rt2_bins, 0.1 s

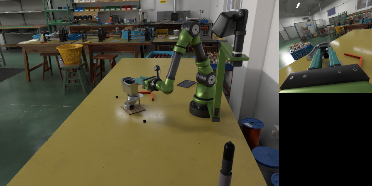R 380 37 211, 77 -64 -5, -64 -77 0, 26. Camera 173 1244 648, 16 -91 -39, -99 -16 -4

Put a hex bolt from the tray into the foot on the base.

0 128 128 129 128 128 128 186
